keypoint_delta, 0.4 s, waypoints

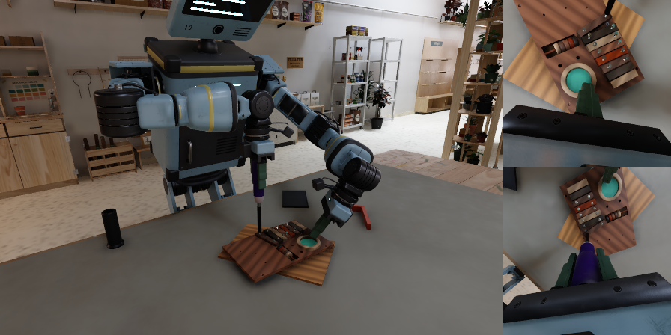R 10 279 721, 0 100 0, 37 0 -93, 34. L 163 428 693, -53 84 6, 12 0 99, 0. Base. Camera 472, -1 31 95, 100 3 0

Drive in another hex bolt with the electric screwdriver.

R501500499504499488494499513 L499509501502500506501500497 B500500500
